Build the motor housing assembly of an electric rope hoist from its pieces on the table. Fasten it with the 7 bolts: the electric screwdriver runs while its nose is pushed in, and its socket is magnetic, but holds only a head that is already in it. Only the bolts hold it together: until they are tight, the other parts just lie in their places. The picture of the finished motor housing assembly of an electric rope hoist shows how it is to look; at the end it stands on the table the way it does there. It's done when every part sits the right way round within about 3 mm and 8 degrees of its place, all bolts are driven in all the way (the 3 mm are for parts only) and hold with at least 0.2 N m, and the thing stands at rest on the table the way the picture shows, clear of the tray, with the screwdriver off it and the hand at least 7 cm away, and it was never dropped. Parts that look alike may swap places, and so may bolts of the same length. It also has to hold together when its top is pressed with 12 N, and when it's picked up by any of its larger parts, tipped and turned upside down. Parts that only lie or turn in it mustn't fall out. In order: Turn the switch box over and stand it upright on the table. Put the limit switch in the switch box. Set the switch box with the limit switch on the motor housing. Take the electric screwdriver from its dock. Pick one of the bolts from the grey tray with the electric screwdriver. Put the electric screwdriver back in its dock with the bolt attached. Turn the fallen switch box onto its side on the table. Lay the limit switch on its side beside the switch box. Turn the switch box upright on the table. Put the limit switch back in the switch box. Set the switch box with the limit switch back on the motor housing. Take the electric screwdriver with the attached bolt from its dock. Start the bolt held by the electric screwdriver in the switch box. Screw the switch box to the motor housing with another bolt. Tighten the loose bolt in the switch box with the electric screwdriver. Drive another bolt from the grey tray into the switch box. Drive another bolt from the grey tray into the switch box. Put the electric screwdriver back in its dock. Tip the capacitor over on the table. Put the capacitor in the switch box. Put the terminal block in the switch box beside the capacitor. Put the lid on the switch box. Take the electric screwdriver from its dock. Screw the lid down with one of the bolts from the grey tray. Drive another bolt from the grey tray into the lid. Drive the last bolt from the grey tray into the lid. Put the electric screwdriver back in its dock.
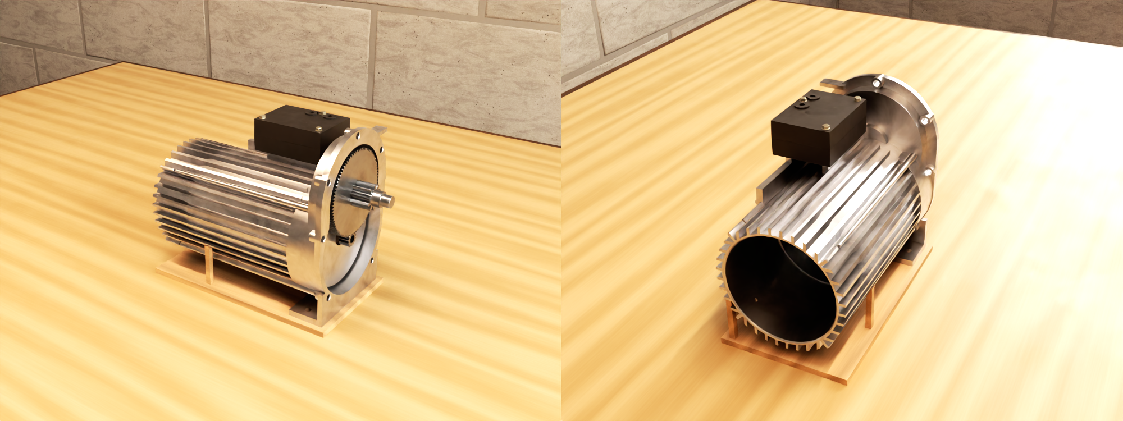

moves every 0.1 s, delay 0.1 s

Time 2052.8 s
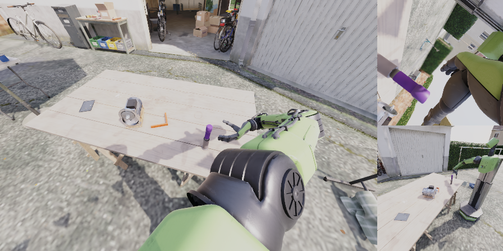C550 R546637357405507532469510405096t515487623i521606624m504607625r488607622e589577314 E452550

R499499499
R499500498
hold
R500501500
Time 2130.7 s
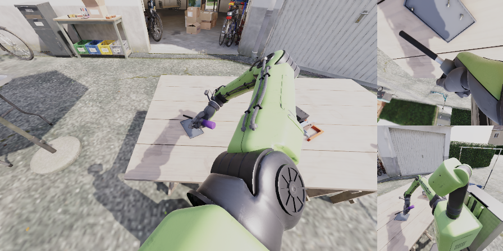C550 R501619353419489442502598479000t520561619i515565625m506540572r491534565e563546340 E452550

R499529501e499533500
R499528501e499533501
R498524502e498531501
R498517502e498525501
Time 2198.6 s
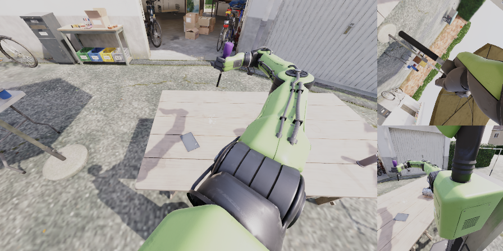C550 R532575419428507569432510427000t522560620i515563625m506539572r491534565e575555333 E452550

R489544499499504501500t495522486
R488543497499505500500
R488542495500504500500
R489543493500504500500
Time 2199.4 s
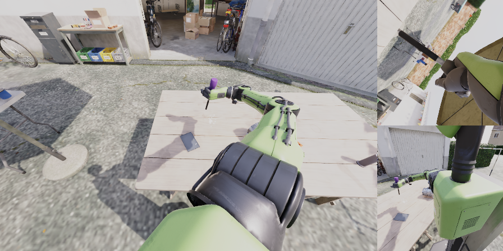C550 R522615414437505578423508437000t522560620i515563625m506539572r491534565e577578326 E452550

R488540483498505499500
R488540481498505498500
R487540479499505498500
R487538477499505498500
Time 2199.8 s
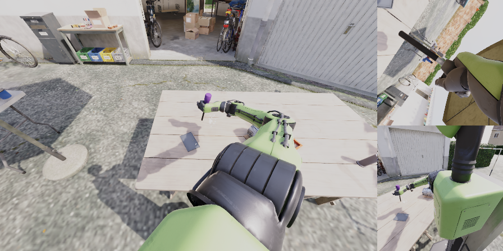C550 R517634407444507582418509443000t522560620i515563625m506539572r491534565e577588320 E452550

R487536476498505497500
R488536474498505497500
R488536472498505497500
R488535469498505496500
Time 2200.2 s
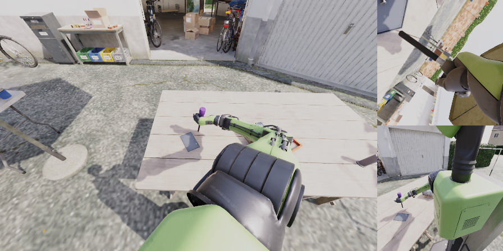C550 R512651397451509586414511450000t522560620i515563625m506539572r491534565e577599312 E452550

R488531470498505496500
R490523475498504497500
R493515482498502498500
R497507491498501499500
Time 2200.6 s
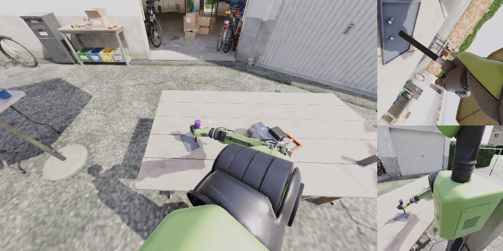C550 R507664386457513589411514456000t522560620i515563625m506539572r491534565e577607303 E452550

hold
hold
hold
hold
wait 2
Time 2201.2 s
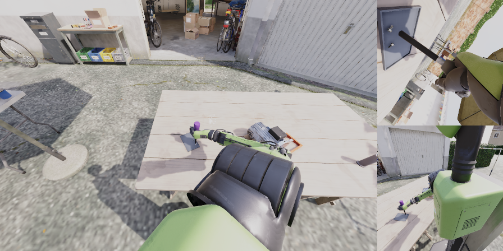C550 R507665384458514590411514456000t522560620i515563625m506539572r491534565e577608301 E452550

hold
hold
hold
hold
hold
hold
hold
hold
hold
hold
hold
hold
R500499499
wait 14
R499501502500502500500
R498504507500504500500
R498505508500505500500
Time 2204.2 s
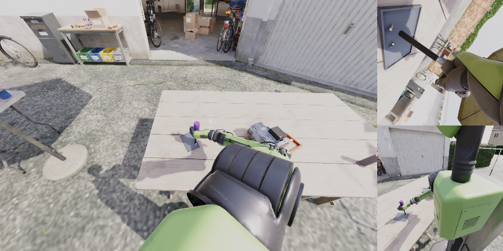C550 R507665385459513590411514458000t522560620i515563625m506539572r491534565e576609301 E452550

hold
R500500500499501499500
hold
hold
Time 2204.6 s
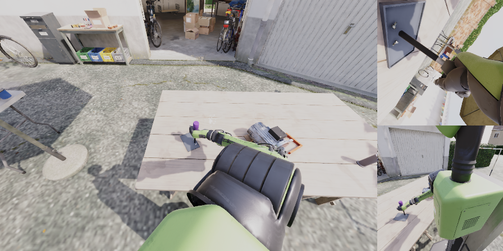C550 R507667387463514592409514461000t522560620i515563625m506539572r491534565e574611301 E452550

hold
hold
hold
hold
hold
hold
R500499500
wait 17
R500500500
R500501500500501500500
R500503500
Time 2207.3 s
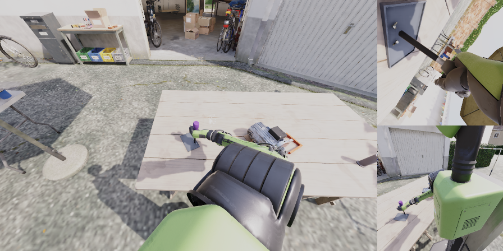C550 R507667387463514592409514461000t522560620i515563625m506539572r491534565e574611301 E452550

R500504500499502500500
hold
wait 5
R501500499
hold
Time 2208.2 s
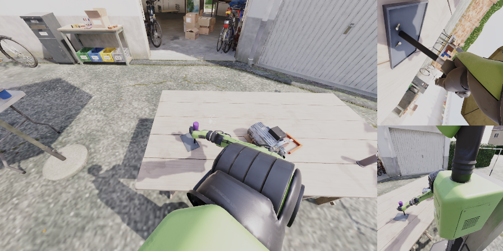C550 R507668387465514593408514463000t522560620i515563625m506539572r491534565e573612300 E452550

R501499499
hold
hold
hold
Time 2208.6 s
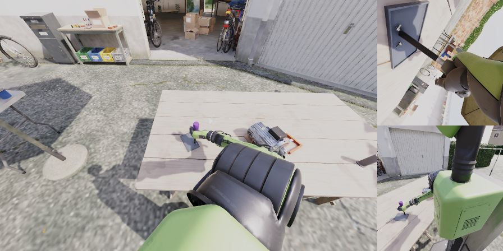C550 R507668387465514593408514463000t522560620i515563625m506539572r491534565e573612300 E452550

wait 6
R500500500
hold
R501500498
R502500498500499499500
R503499498
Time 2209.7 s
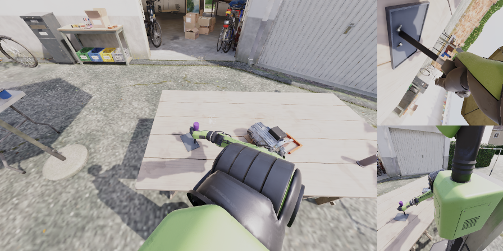C550 R508669387465514593408514463000t522560620i515563625m506539572r491534565e573612300 E452550

R503499498499499500500
R503499498499499500500
R503499498
R503499498500499500500
